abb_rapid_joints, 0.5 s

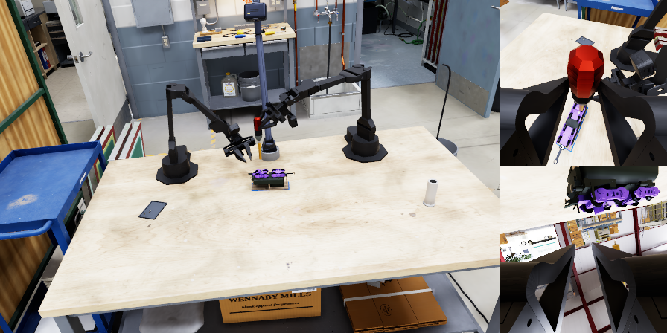R joints 94 8 134 -93 69 -30, 228 -118 132, 91 32 -25, -29 94 17, 20. L joints 68 6 87 15 32 161, 246 -54 294, 18 -81 -56, -98 -22 -1, 30. Camera 1719 -132 1003, -85 1 -52, 7 99 -9
T_ROB_R: MoveAbsJ [93.5,7.6,133.6,-93.2,68.8,-30.2], vmax, fine, tool0;
T_ROB_R: g_MoveTo 20.5;
T_ROB_L: MoveAbsJ [67.5,5.7,86.8,15.1,32.5,161.3], vmax, fine, tool0;
T_ROB_L: g_MoveTo 30.4;

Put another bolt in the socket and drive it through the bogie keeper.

T_ROB_R: MoveAbsJ [78.8,6.6,131.7,-80.4,67.9,-23.6], vmax, fine, tool0;
T_ROB_L: MoveAbsJ [65.7,7.9,89.1,16.6,27.9,159.6], vmax, fine, tool0;
T_ROB_L: g_MoveTo 20.3;
